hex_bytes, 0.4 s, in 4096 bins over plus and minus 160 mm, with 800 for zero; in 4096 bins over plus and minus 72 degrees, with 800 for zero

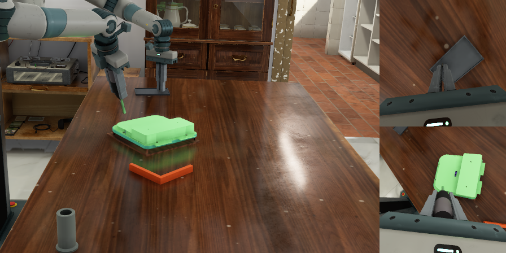R -205 475 1655, 13 89 43, 68 24 -69, 35. L -98 628 2264, 0 100 -1, -88 0 47, 6. Base. Camera 654, 1 33 94, 100 -4 0

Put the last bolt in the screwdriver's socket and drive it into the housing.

B4254A9698437DF816CDE7AC81581B7FC8019D5F33800800800
